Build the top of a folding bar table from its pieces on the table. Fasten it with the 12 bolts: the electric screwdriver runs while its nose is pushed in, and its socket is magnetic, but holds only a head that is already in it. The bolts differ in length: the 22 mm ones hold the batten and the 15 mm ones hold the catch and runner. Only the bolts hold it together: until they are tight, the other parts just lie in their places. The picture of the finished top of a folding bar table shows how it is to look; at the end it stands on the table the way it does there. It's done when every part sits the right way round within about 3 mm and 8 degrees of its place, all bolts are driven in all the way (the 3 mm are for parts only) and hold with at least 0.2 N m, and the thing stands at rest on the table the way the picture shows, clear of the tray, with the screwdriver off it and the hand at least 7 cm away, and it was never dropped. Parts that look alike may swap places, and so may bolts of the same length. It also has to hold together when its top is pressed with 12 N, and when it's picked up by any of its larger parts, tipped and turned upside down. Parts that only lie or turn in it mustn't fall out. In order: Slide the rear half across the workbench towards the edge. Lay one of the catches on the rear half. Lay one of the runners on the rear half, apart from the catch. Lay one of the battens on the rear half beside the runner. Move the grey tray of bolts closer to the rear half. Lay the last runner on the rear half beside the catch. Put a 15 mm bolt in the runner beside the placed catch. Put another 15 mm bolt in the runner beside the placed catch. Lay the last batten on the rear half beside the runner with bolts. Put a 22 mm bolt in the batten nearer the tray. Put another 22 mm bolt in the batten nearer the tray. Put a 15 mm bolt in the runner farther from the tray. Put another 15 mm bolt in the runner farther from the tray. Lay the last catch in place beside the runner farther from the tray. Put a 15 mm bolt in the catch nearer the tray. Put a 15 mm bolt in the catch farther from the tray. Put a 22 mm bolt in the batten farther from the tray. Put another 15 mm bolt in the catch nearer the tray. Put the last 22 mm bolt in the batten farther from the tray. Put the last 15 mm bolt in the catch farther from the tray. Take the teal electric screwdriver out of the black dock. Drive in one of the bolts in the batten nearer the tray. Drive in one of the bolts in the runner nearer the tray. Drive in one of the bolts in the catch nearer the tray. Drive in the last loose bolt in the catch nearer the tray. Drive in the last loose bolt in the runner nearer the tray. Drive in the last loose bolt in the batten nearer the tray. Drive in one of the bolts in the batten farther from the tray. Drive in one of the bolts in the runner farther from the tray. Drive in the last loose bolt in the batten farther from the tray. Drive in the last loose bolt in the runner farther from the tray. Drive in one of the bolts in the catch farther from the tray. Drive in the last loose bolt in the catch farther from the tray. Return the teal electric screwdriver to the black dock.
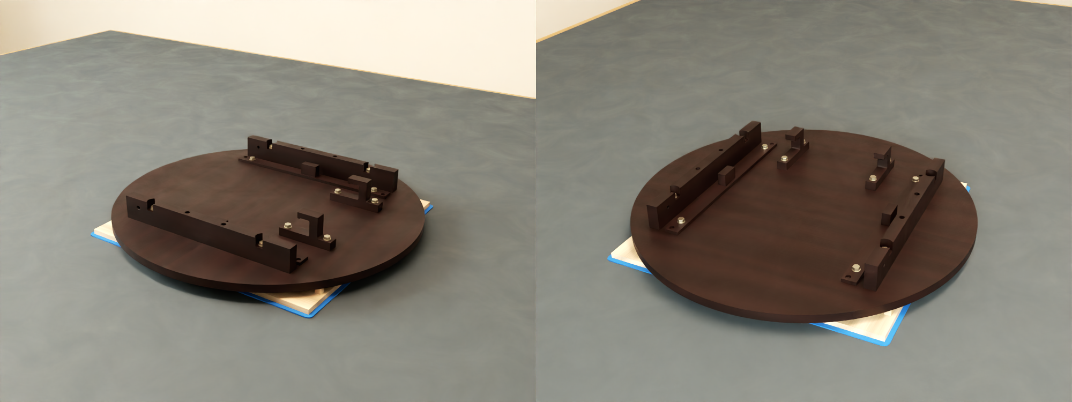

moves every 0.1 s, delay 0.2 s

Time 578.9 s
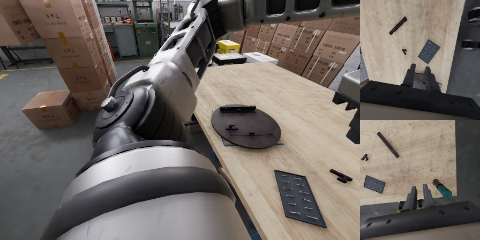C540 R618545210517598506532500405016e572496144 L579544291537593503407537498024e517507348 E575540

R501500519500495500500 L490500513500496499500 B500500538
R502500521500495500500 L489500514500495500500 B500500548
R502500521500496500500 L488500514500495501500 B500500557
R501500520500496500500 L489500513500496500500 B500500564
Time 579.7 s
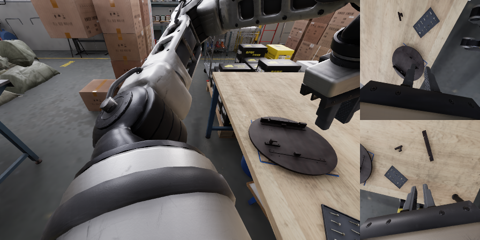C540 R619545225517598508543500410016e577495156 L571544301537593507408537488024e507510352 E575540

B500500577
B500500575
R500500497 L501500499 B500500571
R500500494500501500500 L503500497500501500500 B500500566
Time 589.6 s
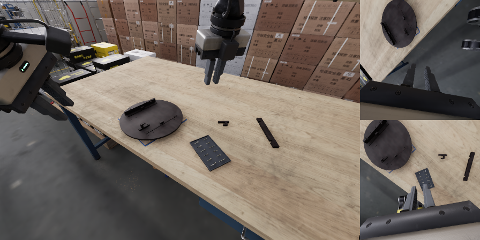C540 R523544346495598517596500529016e587496299 L441544311498593537498537407024e382507252 E487540

R505498492495509507500
R505506489493511509500
R506513489491512509500
R505517490491512509495
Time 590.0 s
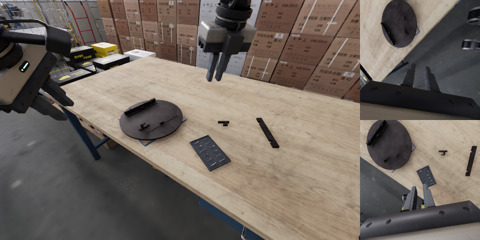C540 R525543343489599513598509519016e592498297 L441544311498593537498537407024e382507252 E487540

R504520490491512508500
R504521490490513508500
R503521490489513508500
R503521491490512508500
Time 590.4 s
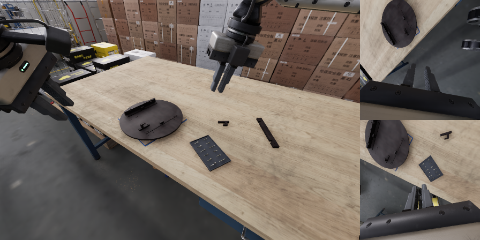C540 R527550339477597503597523498011e599504296 L441544311498593537498537407024e382507252 E487540

R503521490489512507500
R504521491489512506500
R503522491488511506500
R503522492488511506500
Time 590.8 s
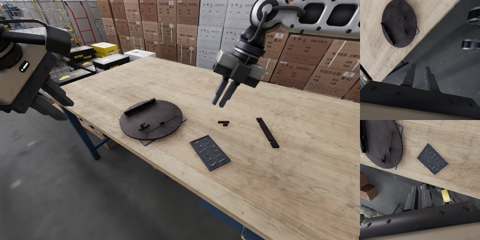C540 R528559335466594492592532476011e604511294 L441544311498593537498537407024e382507252 E487540

R503521493488511506500e508510496
R503521494488511506500
R502522495487511505500
R501523496486511504500
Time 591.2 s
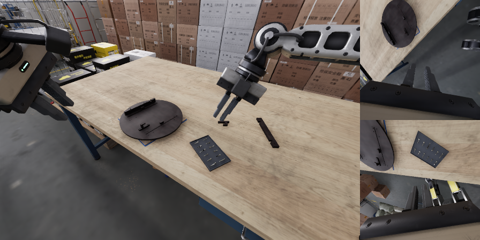C540 R529569331455588483583533455011e608516292 L441545311498593538498537407024e382507252 E487540

R500522497486510504500
R499521498486510504500
R499521498486510504500
R500521496486509503500
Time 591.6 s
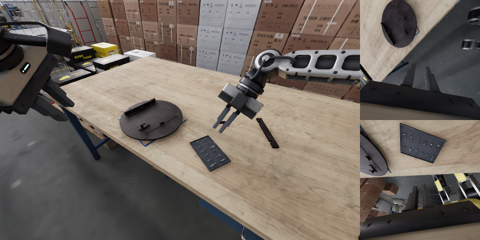C540 R529579330446580473572527436011e608522293 L441545311498593537498537407024e382507252 E487540

R500521496485509503500
R500521498485509503500
R499522499485508502500
R499522497486507502500
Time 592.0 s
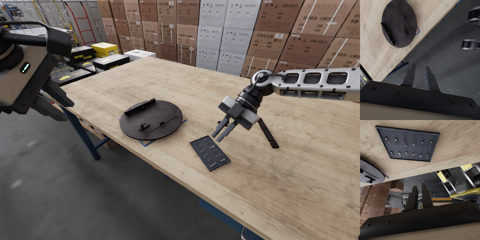C540 R529588328437570465561515422011e607527295 L441545311498593537498537407024e382507252 E487540

R499521498490505501500
R500520499494503501500
R500516500497501500500
R500511500
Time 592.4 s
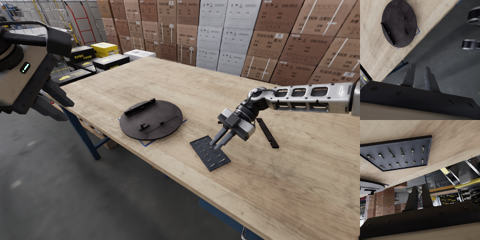C540 R529597328432561459553501415011e604533298 L441545311498593537498537407024e382507252 E487540

R500506500500500500500
hold
hold
hold
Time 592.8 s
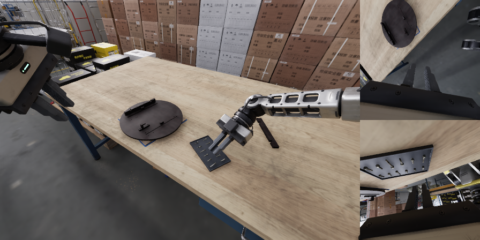C540 R529602327432560458553500415011e603534299 L441545311498593537498537407024e382507252 E487540

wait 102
R500502500
R499505500500501500500
R498510500
R497515500500502500500
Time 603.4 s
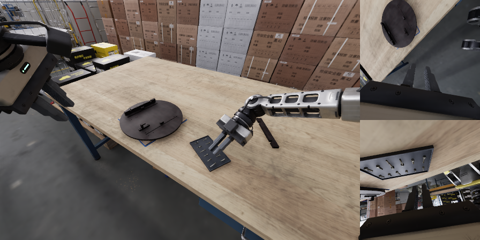C540 R529602328432560458552500415011e603535299 L441545311498593537498537407024e382507252 E487540

R497518501
R498517501500502500500e494505505
R498514501
R498511501
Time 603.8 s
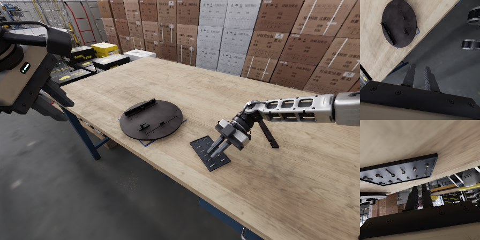C540 R528609328431560460550500414011e601537301 L441545311498593537498537407024e382507252 E487540

R499508500
R500505500
R500503501
hold
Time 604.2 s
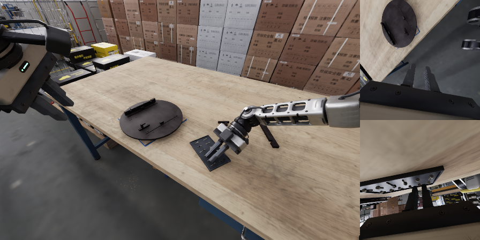C540 R527613328431560460550500413011e600539302 L441544311498593537498537407024e382507252 E487540

hold
R500502499500501499489
hold
R501502499500500500500
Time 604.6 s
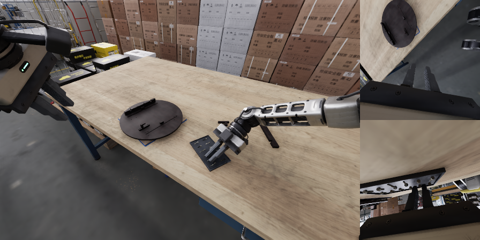C540 R527613328430560460549500413009e600539302 L441544311498593538498537407024e382507252 E487540

hold
hold
hold
hold
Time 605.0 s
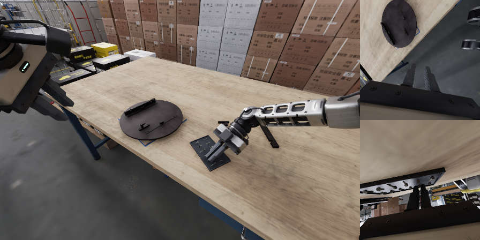C540 R527613328430560461549500413006e600539302 L441544311498593537498537407024e382507252 E487540

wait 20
R500500500
R500497500
R500492501501499500500
R500486503504498500500
R499483505508497501500
R497482507512495502500
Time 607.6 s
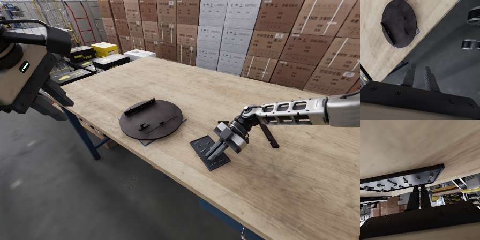C540 R527610329431561461550502414006e601537301 L441544311498593537498537407024e382507252 E487540

R495483510515493502500
R493486513516493501500
R492490514516493501500
R491492516516492501500
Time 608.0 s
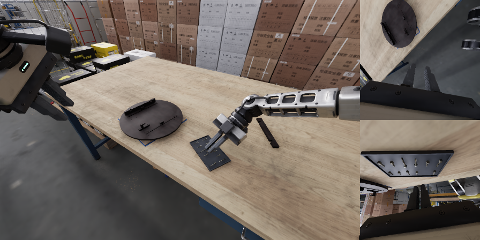C540 R525603333433567469557521421006e602533300 L441544311498593537498537407024e382507252 E487540

R490493517517492501500
R490494518517492501500
R490496517516492500500
R490496517516492499500
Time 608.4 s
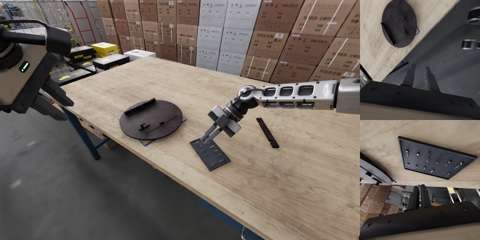C540 R521599340435573478566540436006e600531302 L441544311498593537498537407024e382507252 E487540

R489496517516491499500
R489496517515491499500
R489497518515491498500
R489497519515491497500
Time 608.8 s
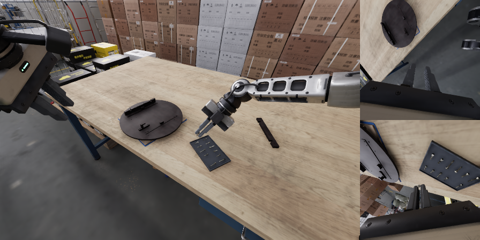C540 R516598348439578487574551456006e596530305 L441544311498593537498537407024e382507252 E487540

R489497519515491497500
R489497520515490497500e486494508
R490497519515490497500 Le500500500
R489499518515490497500e486495507
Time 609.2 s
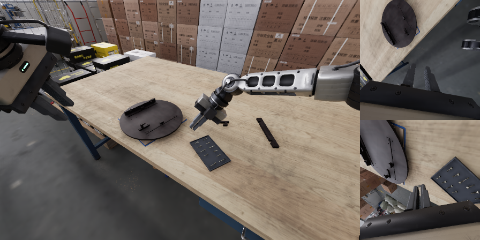C540 R512597356443582497581555480006e590529308 L441545311498593537498537407024e382507252 E487540

R489500518515490496500
R489497519514490495500
R490500518514490495500
R490499517514490495500
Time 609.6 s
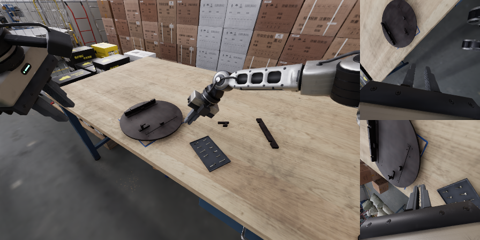C540 R507597364448585507586551504006e584527312 L441545311498593538498537407024e382507252 E487540

R491499517514490494500
R491500517513489493500
R490502518513489493500
R490502518513489493500
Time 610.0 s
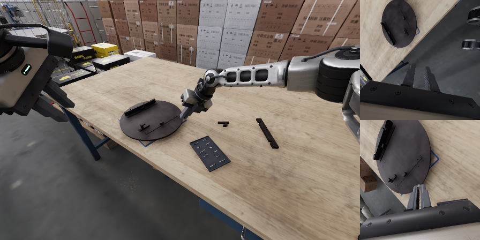C540 R503596372454587517587540528006e577526314 L441545311498593537498537407024e382507252 E487540

R490502518512489493500
R490503518512490493500
R491506518512490492500
R492509516512490492500
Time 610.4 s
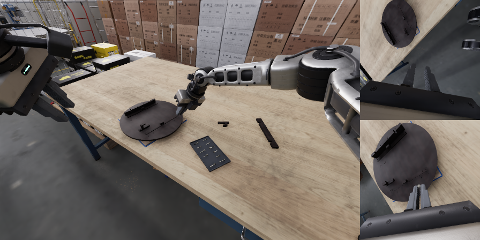C540 R499598380460588526584524548006e569527316 L441545311498593537498537407024e382507252 E487540

R494512513510491493500
R496516509507493494500
R498517506505495496500
R499513503
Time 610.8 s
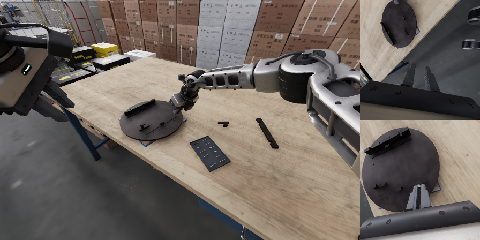C540 R496603385466588533579507561006e561530318 L441545311498593537498537407024e382507252 E487540

R499507502
hold
R500501500
hold
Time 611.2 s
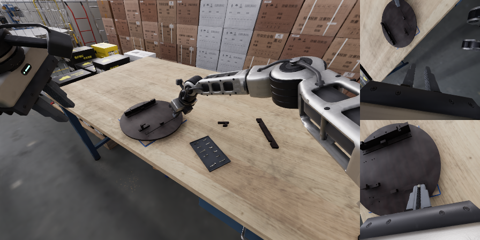C540 R496607386467588535577504563006e560532318 L441545311498593537498537407024e382507252 E487540

hold
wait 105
R498501501
R497502502
R497504503
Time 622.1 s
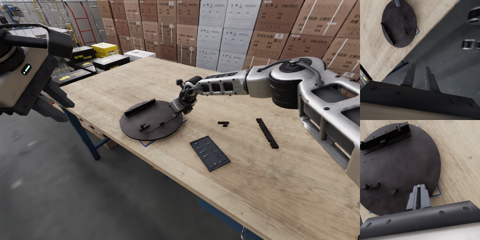C540 R495607387467588535577504563006e560533318 L441545311498593537498537407024e382507252 E487540

R498506502
R499507501
R500507500
R500505500
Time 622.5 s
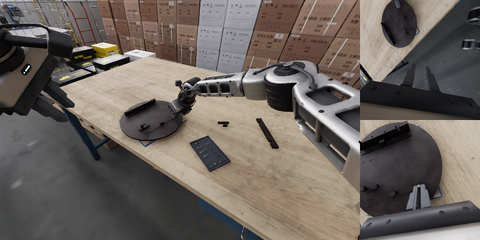C540 R495609387467588535577504563006e558535318 L441545311498593537498537407024e382507252 E487540

R500504500
R501503499
hold
hold
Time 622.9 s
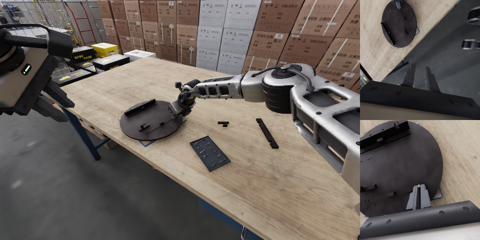C540 R495610388467587535577504563006e558535318 L441545311498593538498537407024e382507252 E487540

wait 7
R501503499
R501504500
R501505500
R501506500
R501507500
R501508500
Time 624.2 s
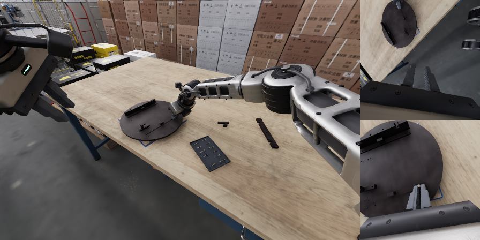C540 R495610388466587535577504563006e557536318 L441545311498593538498538407024e382507252 E487540

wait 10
R501509500499500499500
R501510500
R501510500498500499500
R501511501
hold
R500513501
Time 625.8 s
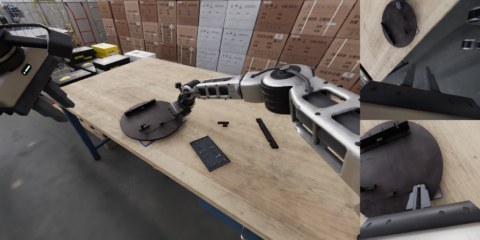C540 R495610388467588535578504563006e557536319 L441545311498593538498538407024e382507252 E487540

hold
R500514501
R500515501
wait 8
R500514501
R500512501
R500511501
hold
R501511501
